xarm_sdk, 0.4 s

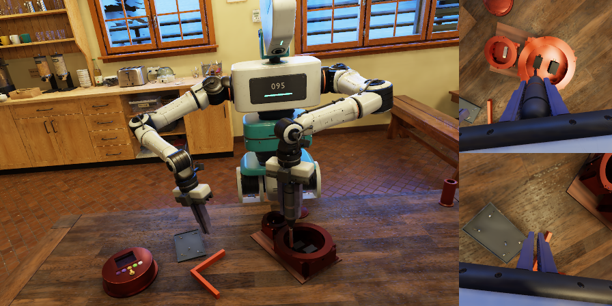R 422 -282 82, 5 23 -97, 53 82 22, 7. L 479 -12 170, 0 0 -100, 54 84 1, 36. Base. Camera 1256 -121 718, -91 -7 -40, -3 99 -10
right.set_servo_cartesian([422.1, -282.0, 82.4, 167.3, -4.4, 147.8])
right.set_gripper_position(49)
left.set_servo_cartesian([478.5, -11.8, 170.5, 179.7, 0.1, 147.4])
left.set_gripper_position(237)
base.move(0.0, 0.0, 0.0)

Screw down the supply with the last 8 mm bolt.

right.set_servo_cartesian([441.4, -354.1, 50.6, 178.5, 0.0, 161.2])
right.set_gripper_position(58)
left.set_servo_cartesian([477.5, -11.7, 169.3, 179.7, 0.1, 147.4])
left.set_gripper_position(0)
base.move(-0.1, 0.0, 0.0)
